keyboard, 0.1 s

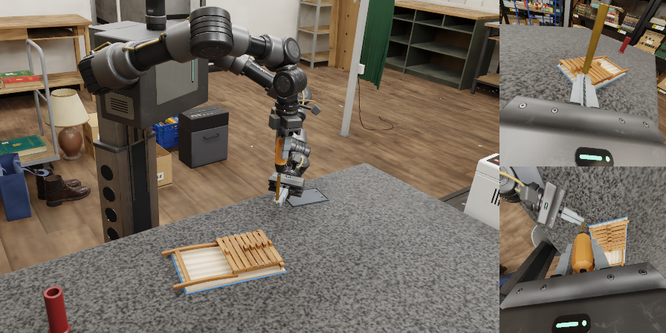R 121 553 1225, -3 100 -1, 36 0 -93, 31. L 124 729 1235, -34 17 -92, -94 0 35, 2. Base. Camera 829, 2 44 90, 100 -5 0

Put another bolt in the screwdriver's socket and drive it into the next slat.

R> x31 L> k1
